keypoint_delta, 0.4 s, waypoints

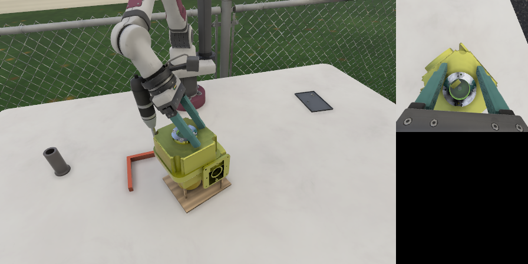R -14 351 403, 48 87 -9, -18 0 -98, 56. Camera 561, -2 65 76, 100 4 0

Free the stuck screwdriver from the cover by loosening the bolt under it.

R497512500506496506507497497
